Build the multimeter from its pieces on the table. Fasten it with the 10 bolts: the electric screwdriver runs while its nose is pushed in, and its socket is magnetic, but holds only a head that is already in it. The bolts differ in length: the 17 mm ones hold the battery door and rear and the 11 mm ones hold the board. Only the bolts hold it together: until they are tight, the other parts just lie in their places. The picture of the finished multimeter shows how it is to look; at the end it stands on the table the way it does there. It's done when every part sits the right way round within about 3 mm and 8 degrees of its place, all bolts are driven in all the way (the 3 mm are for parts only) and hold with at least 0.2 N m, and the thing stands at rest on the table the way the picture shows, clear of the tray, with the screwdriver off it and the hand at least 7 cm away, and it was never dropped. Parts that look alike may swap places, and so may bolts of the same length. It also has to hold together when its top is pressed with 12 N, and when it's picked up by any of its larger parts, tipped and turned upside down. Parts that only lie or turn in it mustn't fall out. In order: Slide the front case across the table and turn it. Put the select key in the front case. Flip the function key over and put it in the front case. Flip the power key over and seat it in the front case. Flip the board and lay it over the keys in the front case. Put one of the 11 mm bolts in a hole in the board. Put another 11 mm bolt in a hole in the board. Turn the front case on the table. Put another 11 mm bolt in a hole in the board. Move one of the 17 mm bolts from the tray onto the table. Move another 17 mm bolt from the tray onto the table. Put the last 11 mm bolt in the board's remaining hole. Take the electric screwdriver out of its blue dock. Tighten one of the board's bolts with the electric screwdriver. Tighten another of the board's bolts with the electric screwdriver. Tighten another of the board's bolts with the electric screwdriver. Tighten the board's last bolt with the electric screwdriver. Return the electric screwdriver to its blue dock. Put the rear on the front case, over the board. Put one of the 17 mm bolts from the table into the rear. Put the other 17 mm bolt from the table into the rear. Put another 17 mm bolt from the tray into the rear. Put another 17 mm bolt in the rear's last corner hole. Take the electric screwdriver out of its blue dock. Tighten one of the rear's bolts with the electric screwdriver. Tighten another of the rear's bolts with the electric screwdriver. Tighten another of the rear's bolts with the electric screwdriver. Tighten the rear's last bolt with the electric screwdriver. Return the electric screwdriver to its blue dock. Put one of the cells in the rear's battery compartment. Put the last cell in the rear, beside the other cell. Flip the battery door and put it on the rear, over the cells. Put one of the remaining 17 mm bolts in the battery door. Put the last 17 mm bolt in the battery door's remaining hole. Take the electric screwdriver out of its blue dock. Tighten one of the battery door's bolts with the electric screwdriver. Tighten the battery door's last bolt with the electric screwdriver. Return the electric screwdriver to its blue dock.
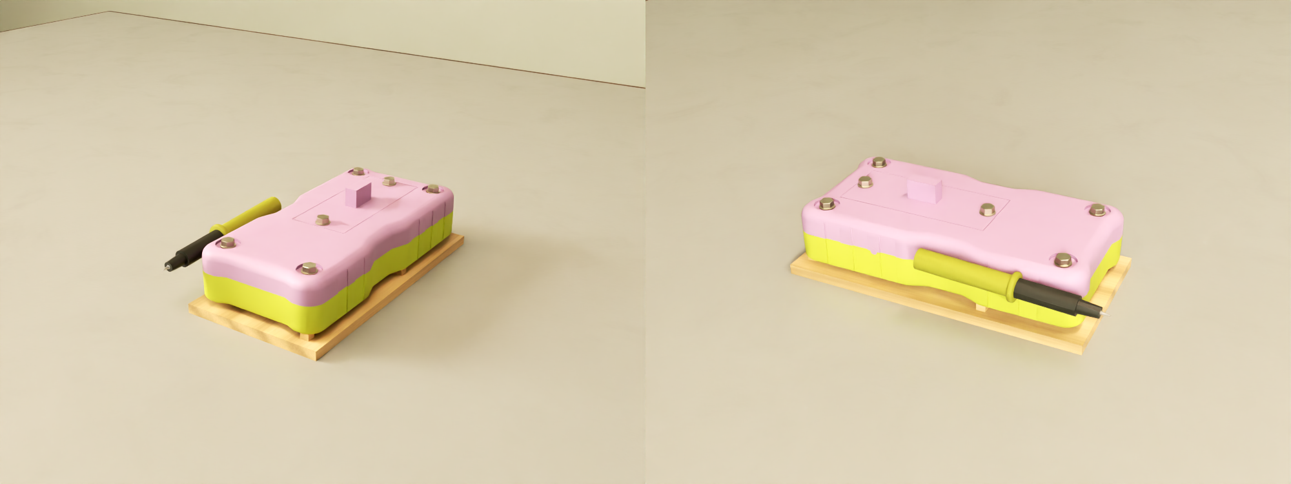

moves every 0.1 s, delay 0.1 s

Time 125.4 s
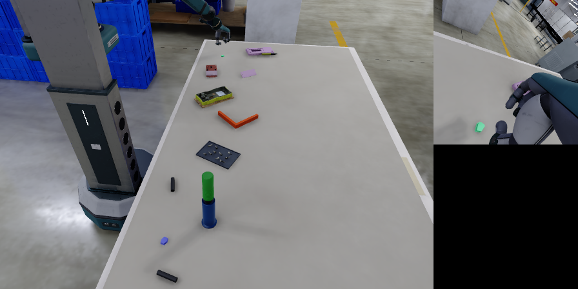C541 R512679684500600499582500558014t517527607i517568608m506543574e430577623

R500508497
R500518494500501500500
R500517494
R500508497
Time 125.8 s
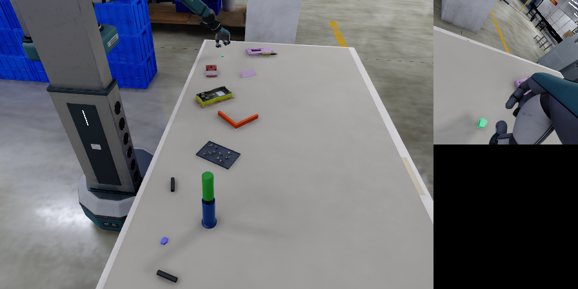C541 R512682683500600499582500557014t517527607i517568608m506543574e431579623

hold
hold
hold
hold
hold
hold
hold
hold
R500500500
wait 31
R500499499
R499491494500501500500
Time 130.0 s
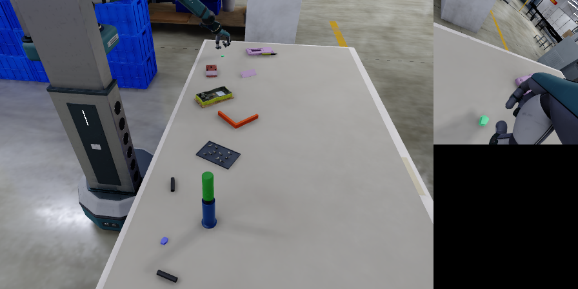C541 R512684682500600500582500557014t517527607i517568608m506543574e431580623

R498483486501502500500
R495485470501505500500
R493495456501508501500
R492500449501509502500
